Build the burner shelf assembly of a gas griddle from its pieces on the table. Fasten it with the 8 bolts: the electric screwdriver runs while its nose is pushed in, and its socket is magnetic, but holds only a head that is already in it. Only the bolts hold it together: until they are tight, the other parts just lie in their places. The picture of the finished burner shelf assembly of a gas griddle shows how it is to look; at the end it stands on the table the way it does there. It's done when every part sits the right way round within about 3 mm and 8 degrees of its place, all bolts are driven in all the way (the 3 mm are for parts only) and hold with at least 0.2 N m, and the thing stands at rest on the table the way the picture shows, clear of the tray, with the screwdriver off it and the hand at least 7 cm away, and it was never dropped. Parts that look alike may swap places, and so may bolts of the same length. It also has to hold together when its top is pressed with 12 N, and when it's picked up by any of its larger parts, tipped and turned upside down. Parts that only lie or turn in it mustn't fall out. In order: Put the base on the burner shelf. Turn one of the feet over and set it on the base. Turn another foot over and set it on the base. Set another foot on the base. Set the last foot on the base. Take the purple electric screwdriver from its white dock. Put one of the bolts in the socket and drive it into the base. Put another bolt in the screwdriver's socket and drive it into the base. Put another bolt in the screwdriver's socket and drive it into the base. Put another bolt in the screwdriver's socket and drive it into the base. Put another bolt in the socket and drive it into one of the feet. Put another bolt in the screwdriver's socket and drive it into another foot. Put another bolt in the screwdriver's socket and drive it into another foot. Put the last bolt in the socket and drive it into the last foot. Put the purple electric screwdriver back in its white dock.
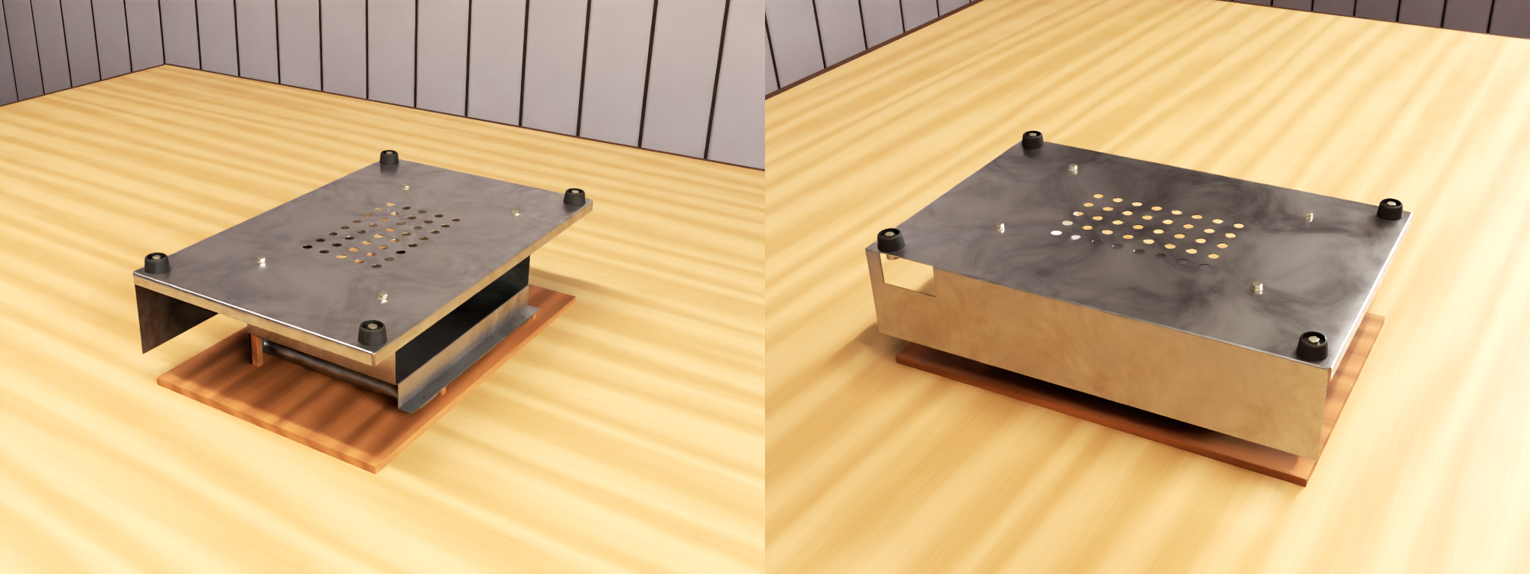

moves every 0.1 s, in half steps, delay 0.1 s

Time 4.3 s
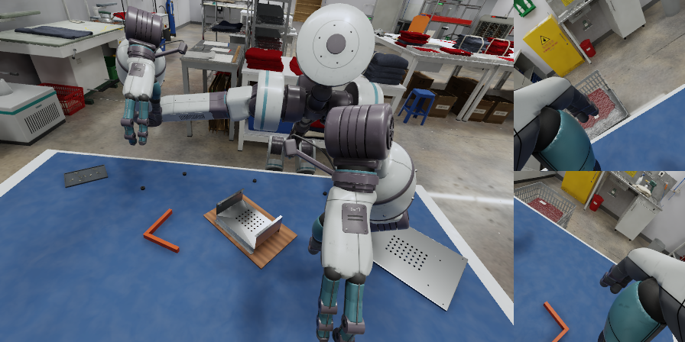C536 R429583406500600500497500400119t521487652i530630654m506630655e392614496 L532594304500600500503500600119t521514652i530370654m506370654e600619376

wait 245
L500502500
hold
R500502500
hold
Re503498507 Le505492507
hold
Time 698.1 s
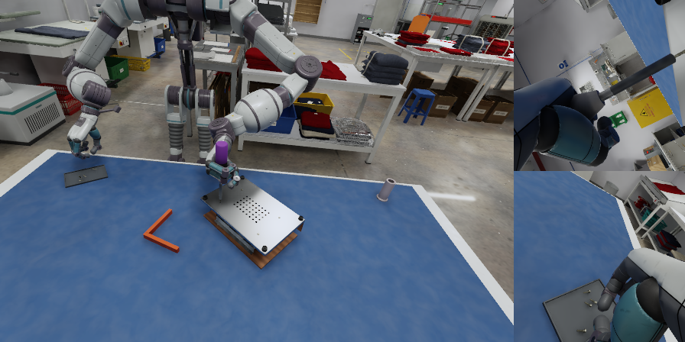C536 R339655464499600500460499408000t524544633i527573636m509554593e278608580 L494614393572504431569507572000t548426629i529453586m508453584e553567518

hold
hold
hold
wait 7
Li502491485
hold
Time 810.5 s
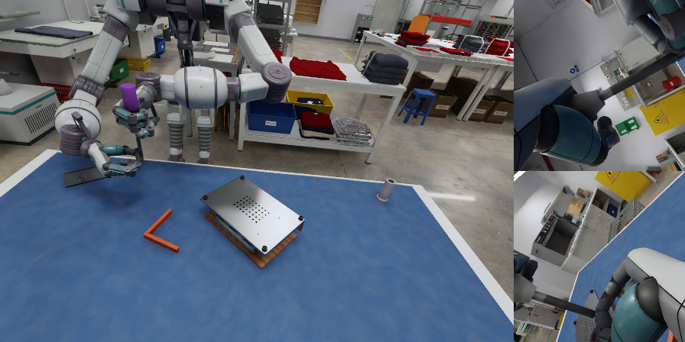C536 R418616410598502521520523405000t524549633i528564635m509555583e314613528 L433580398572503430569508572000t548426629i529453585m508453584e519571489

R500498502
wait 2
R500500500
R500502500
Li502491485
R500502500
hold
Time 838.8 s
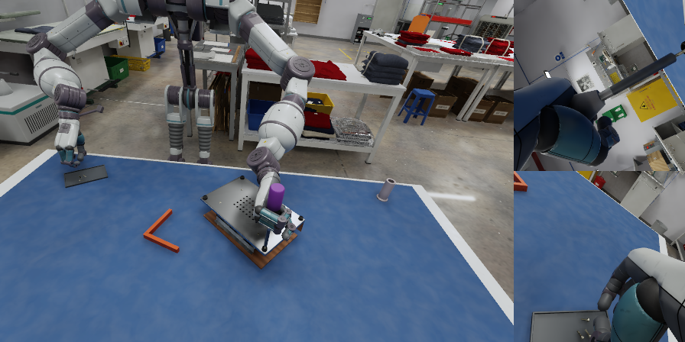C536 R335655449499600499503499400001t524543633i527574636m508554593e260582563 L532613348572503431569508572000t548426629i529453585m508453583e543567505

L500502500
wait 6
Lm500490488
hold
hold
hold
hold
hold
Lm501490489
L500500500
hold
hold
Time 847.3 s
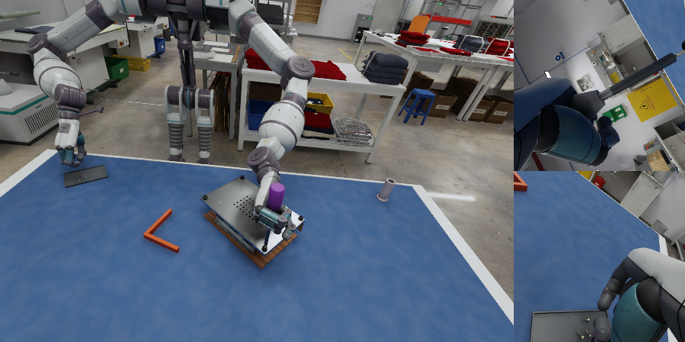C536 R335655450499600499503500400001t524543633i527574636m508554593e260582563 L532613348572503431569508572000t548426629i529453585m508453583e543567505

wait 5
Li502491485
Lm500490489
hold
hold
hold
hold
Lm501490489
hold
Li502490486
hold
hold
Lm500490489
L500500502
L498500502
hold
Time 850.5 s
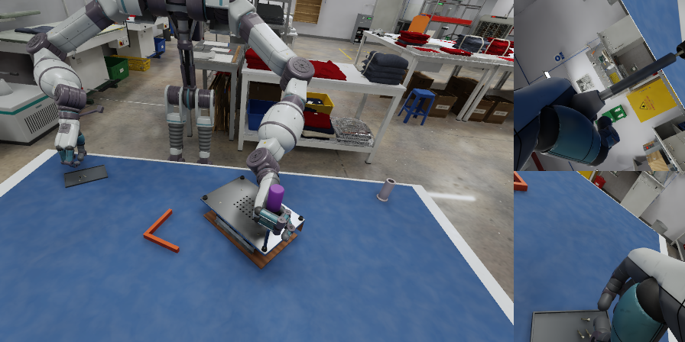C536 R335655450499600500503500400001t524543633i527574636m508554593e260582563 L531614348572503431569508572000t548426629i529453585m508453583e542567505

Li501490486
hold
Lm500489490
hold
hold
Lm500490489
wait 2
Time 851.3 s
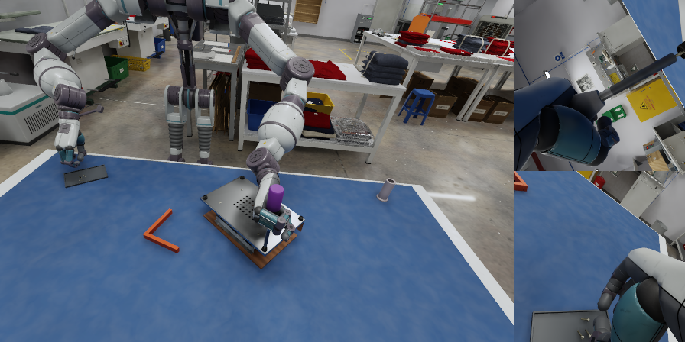C536 R335655450499600500503500400001t524543633i527574636m508554593e260582563 L531614348572503431569508572000t548426629i529453585m507453584e542567505

hold
hold
Li502491485
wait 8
L500500500
L498502498e499494496
L498504498
L500502498
L500504500
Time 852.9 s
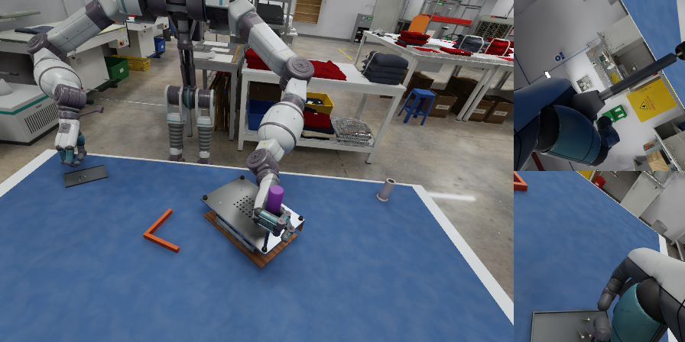C536 R335655450499600500503500400001t524543633i527574636m508554593e260582563 L531615348572503431569508572000t548426629i529453585m507453583e542567504

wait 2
L500498500m501490488
hold
L502500500
hold
L500500502m500490489
hold
L498500502
hold
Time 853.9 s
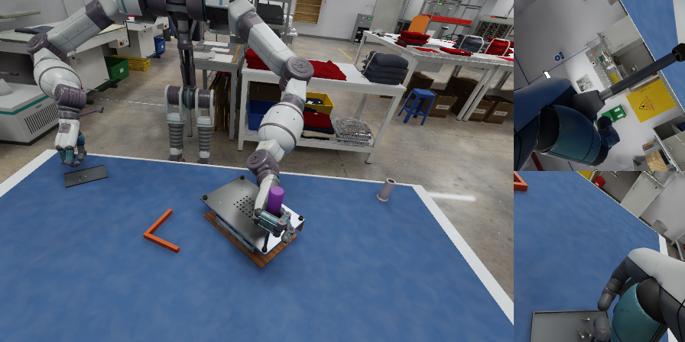C536 R335655450499600500503500400001t524543633i527574636m508554593e260582563 L531615348572503431568508572000t548426629i529453585m508453583e542567505

L498500498
hold
L500500498
L502500498
L504500501
hold
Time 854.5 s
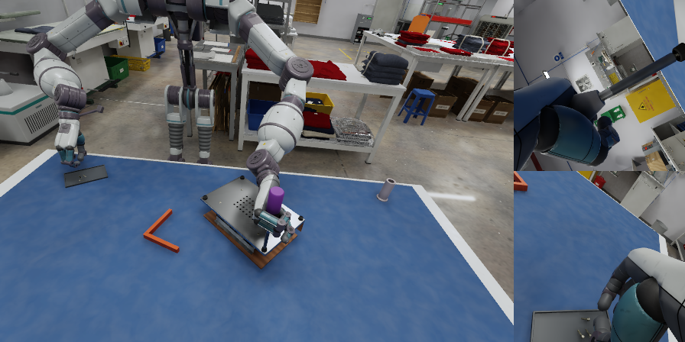C536 R335655450499600500503500400001t524543633i527574636m508554593e260582563 L531615347572504431569508572000t548426629i529453585m508453583e541567504

L502500502i502490486
L498500502
L496500501
L496500499
L496498497
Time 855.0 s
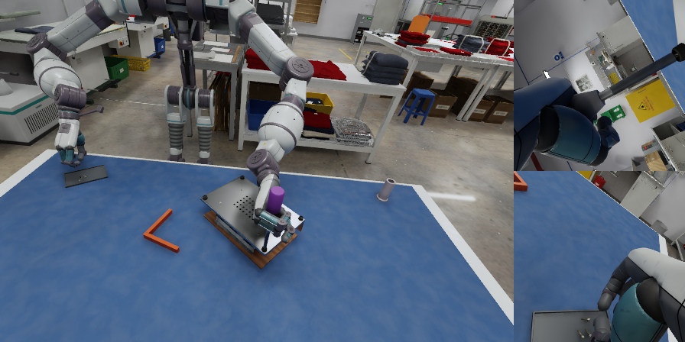C536 R335655450499600500503500400001t524543633i527574636m508554593e260582563 L531616348572504431568508572000t548426629i529453585m508453583e542567505

L499500496
L501500496
L502500498
L502500502
hold
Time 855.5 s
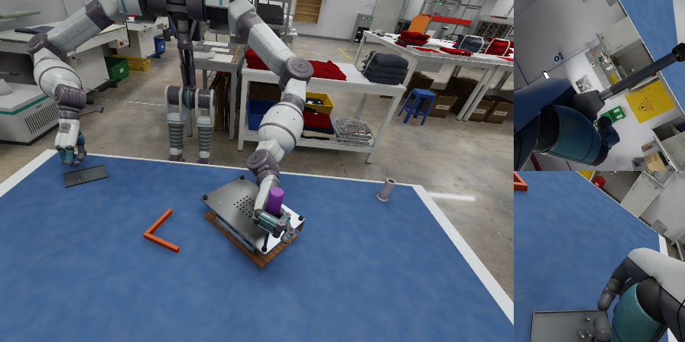C536 R335655450499600499503500400001t524543633i527574636m508554593e260582563 L531616347572504431569508572000t548426629i529453585m508453583e541567504

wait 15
Lm500489490
hold
hold
Lm500490489
hold
hold
hold
hold
hold
L500502498
L502504498i501490485
L502506498
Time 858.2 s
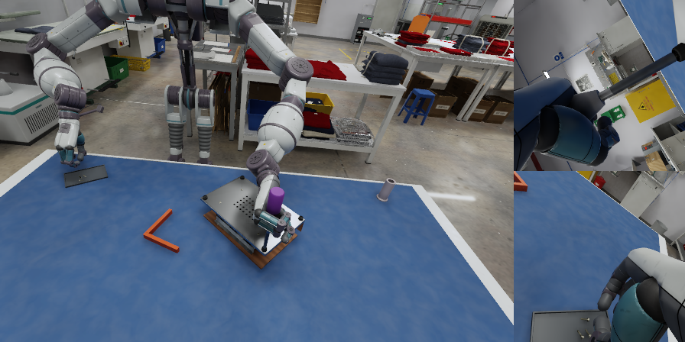C536 R335655450499600499503499400001t524543633i527574636m508554593e260582563 L531616347572504431569508572000t548426629i529453585m507453584e541568504

hold
hold
L502504500
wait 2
L500504500
Li502491486
L500506500
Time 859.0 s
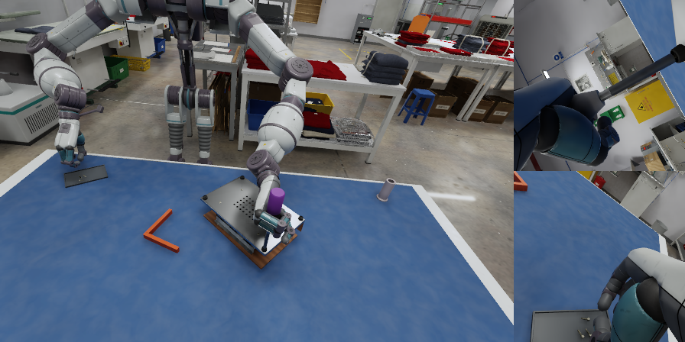C536 R335655450499600499503500400001t524543633i527574636m508554593e260582563 L532616347572505431568509572000t548426629i529453585m507453584e541568504

Lm501490488
hold
hold
L500506500
hold
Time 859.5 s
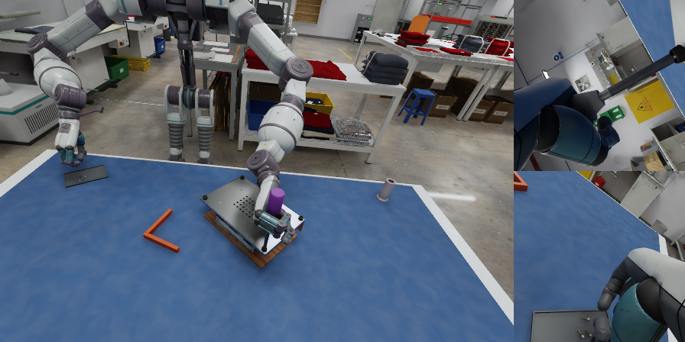C536 R335655450499600499503499400001t524543633i527574636m508554593e260582563 L532616347572505431568508572000t548426629i529453585m508453583e541568504

hold
L500506498
hold
hold
L502506500m500490489
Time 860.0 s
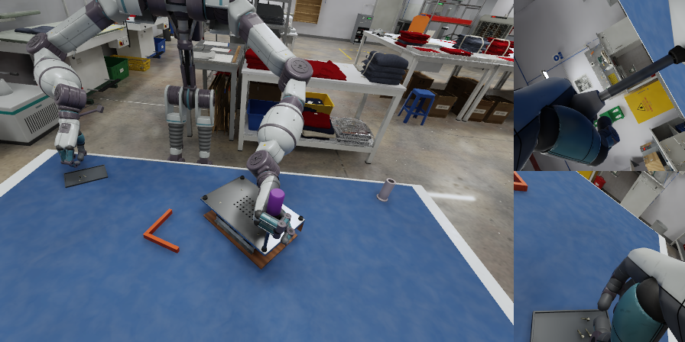C536 R335655450499600499503499400001t524543633i527574636m508554593e260582563 L532617347572505431568508572000t548426629i529453585m508453583e541568504

hold
hold
L500506500
hold
hold
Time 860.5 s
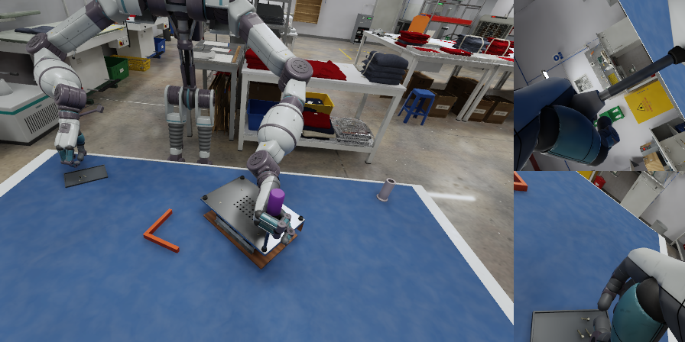C536 R335655450499600499503499400001t524543633i527574636m508554593e260582563 L532617347572505431568508572000t548426629i529453585m507453583e541568504

L500508500
hold
Li502491485
hold
Lm501490489
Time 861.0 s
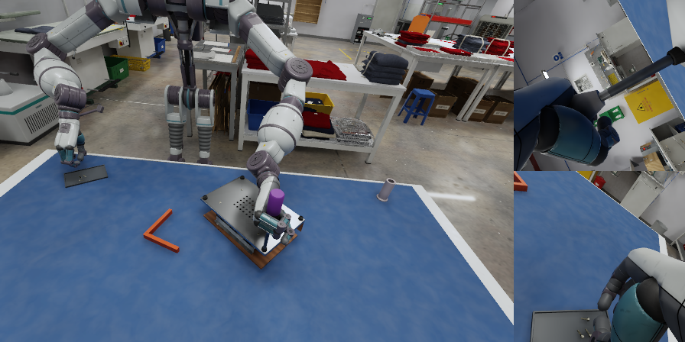C536 R335655450499600499503499400001t524543633i527574636m508554593e260582563 L532617347572505431568508572000t548426629i529453585m507453583e541568504

L500508498
hold
L500508500
Li502490486
hold
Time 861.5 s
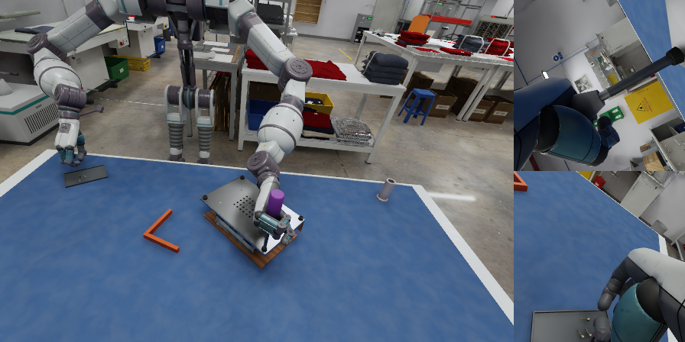C536 R335655450499600499503499400001t524543633i527574636m508554593e260582563 L532617347572505431569508572000t548426629i529453585m508453583e541568504

L500508500
Lm500490489
hold
hold
hold
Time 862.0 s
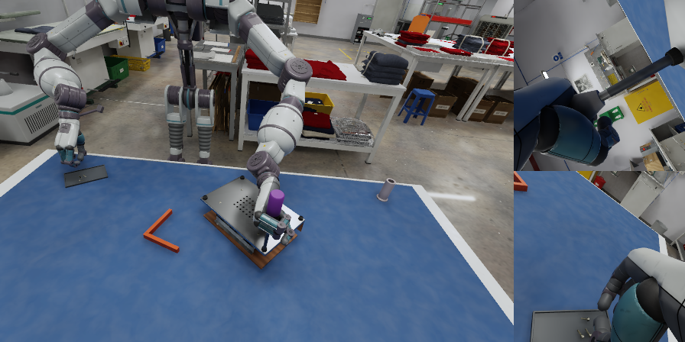C536 R335655450499600499503499400001t524543633i527574636m508554593e260582563 L532618347572505431569508572000t548426629i529453585m508453583e541568504

hold
hold
hold
hold
hold
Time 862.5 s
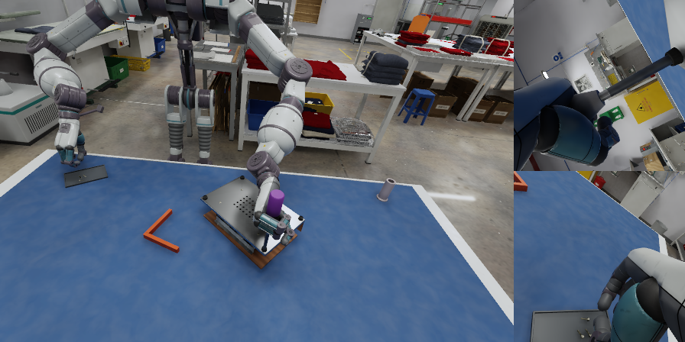C536 R335655450499600499503499400001t524543633i527574636m508554593e260582563 L532618347572505431569508572000t548426629i529453585m508453583e541568504

hold
hold
hold
hold
hold
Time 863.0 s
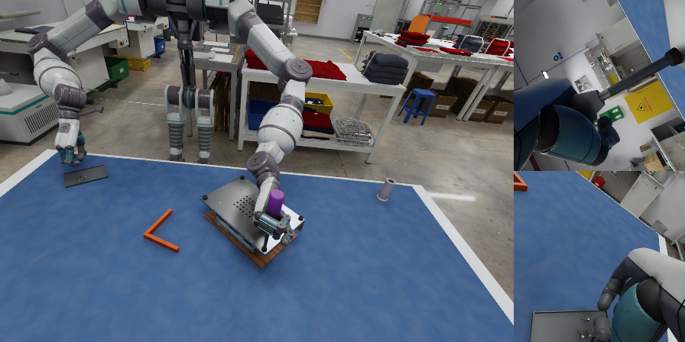C536 R335655450499600499503499400001t524543633i527574636m508554593e260582563 L532618347572505431568508572000t548426629i529453585m508453583e541569504

L502504500
hold
hold
hold
hold
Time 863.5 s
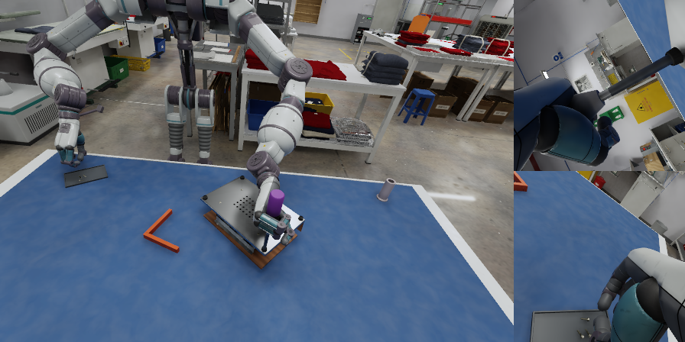C536 R335655450499600499503499400001t524543633i527574636m508554593e260582563 L532618347572505431568508572000t548426629i529453585m508453583e541568504

hold
L500506500
hold
hold
hold
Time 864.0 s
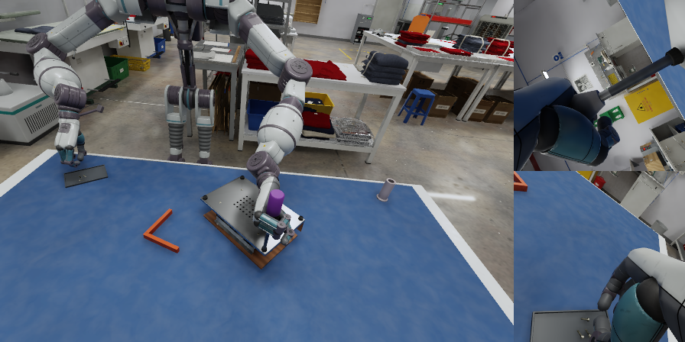C536 R335655450499600499503499400001t524543633i527574636m508554593e260582563 L532618347572505431568508572000t548426629i529453585m508453583e541568504

hold
hold
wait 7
L500504502m501489490
L500502502
L498500502
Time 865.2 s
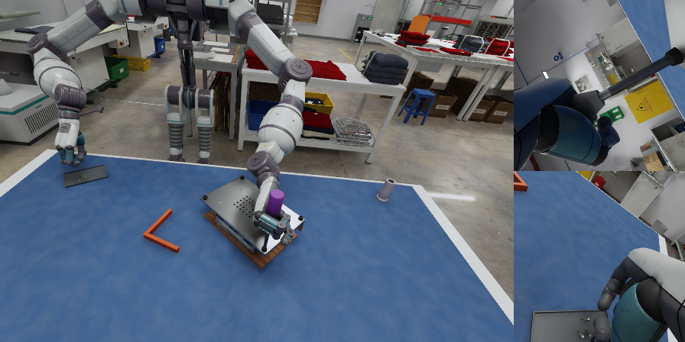C536 R335655450499600499503499400001t524543633i527574636m508554593e260582563 L532618347572505431569508572000t548426629i529453585m508453583e541568504

L498498502
L498498502m500490489
L496498501
L496496501
L498494502
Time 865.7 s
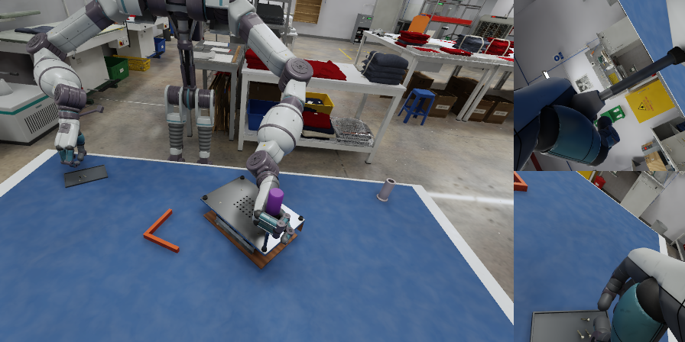C536 R335655450499600499503499400001t524543633i527574636m508554593e259582563 L531617348572504431569508572000t548426629i529453585m508453584e541568505

L500490502
L500488502
L500486502
L500490502
L502490500
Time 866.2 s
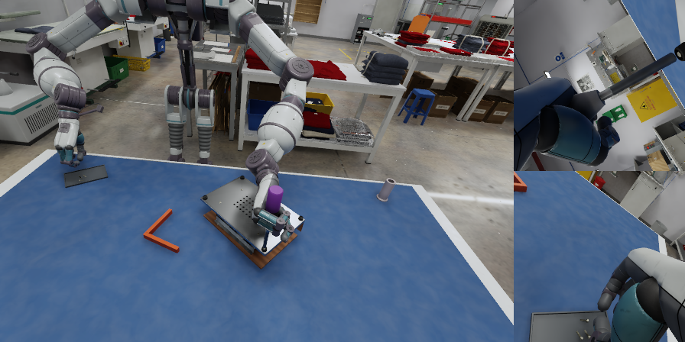C536 R335654449499600499503499400001t524543633i527574636m508554593e259582563 L531614348572502431569508572000t548426629i529453585m508453584e542568505

L502492498
L500496500
L500496502
L500496502
hold
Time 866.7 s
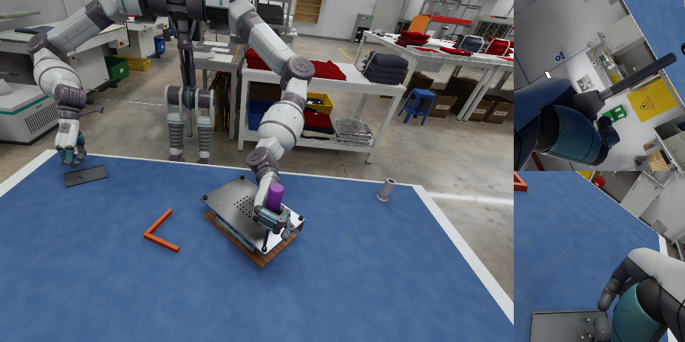C536 R335655449499600499503499400001t524543633i527574636m508554593e259582563 L531613348572503431569508572000t548426629i529453585m508453584e543567505

hold
hold
hold
hold
hold
Lm500490488
hold
hold
hold
hold
hold
Lm500490489
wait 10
Li501490485
hold
hold
hold
hold
hold
hold
hold
hold
hold
Li502490486
hold
hold
hold
hold
hold
Lm501490489
hold
hold
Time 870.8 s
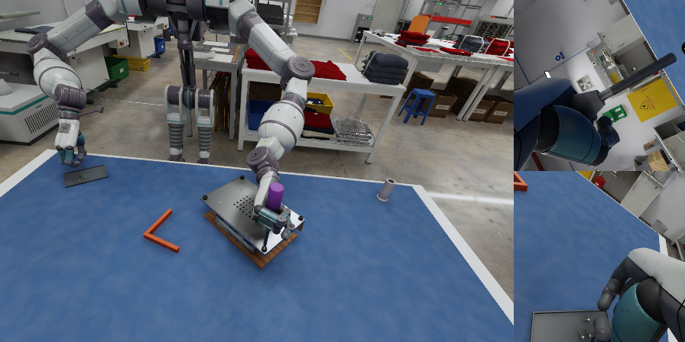C536 R335655450499600500503500400001t524543633i527574636m508554593e260582563 L531613348572503431569508572000t548426629i529453585m508453583e543567505

hold
hold
Lm500490489
hold
hold
hold
hold
hold
hold
hold
hold
hold
hold
Li502491485
hold
hold
hold
hold
hold
hold
hold
hold
hold
hold
hold
Lm500490489
hold
hold
hold
Li501490486
hold
hold
hold
hold
hold
hold
hold
Li502490486
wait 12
Lm500489490
hold
hold
Lm500490489
hold
hold
hold
hold
hold
hold
hold
Li502491485
hold
hold
hold
hold
hold
hold
hold
hold
Lm501490488
hold
hold
Lm500490489
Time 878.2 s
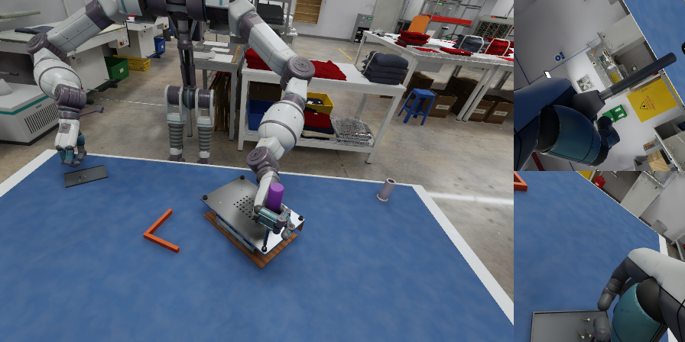C536 R335655450499600500503500400001t524543633i527574636m508554593e260582563 L531613348572503431569508572000t548426629i529453585m508453583e543567505

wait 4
R500512502500500502500
R499528504497498504500
R501550506493496507500
R499568508490496511500
R499566506492498511500
R499552504
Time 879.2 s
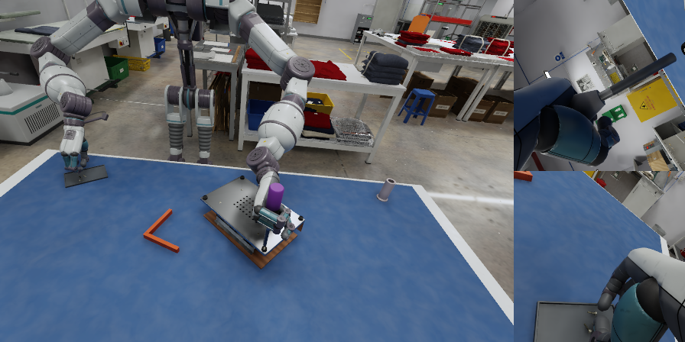C536 R335664450494600496506496400001t524543633i527574636m508554593e262587565 L531613348572503431569508572000t548426629i529453585m508453583e543567505

R500532500 Li501490486
R500522502498500500500e504504501
hold
R498502500
R500500500
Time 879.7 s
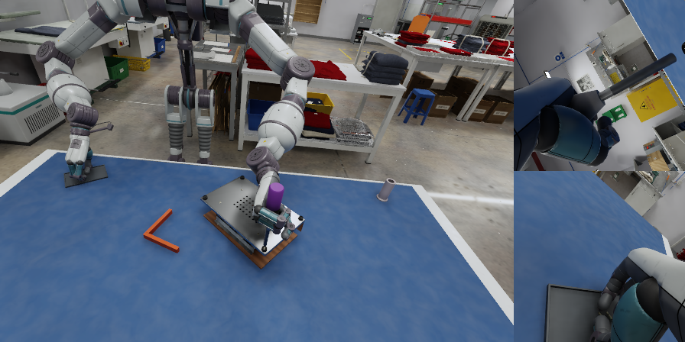C536 R335673451492599494506494400001t524543633i527574636m508554593e265591566 L531613348572503431569508572000t548426629i529453585m508453583e543567505

hold
hold
hold
Li502490486
hold
L500498500
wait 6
R500502500
R500504500
hold
R500504502
